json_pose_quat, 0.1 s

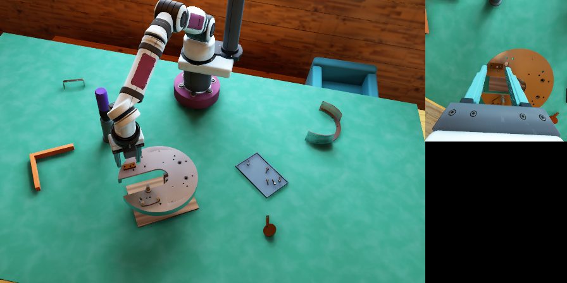R 458 -104 145, -17 -10 -98, -54 84 0, 42. Camera 1067 175 1042, -63 -6 -77, -18 98 7
{"arm": {"position": [0.458, -0.104, 0.145], "rotation": [0.097, 0.278, -0.955, 0.026], "gripper": 0.042}}

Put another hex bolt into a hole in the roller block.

{"arm": {"position": [0.459, -0.103, 0.151], "rotation": [0.098, 0.278, -0.955, 0.025]}}
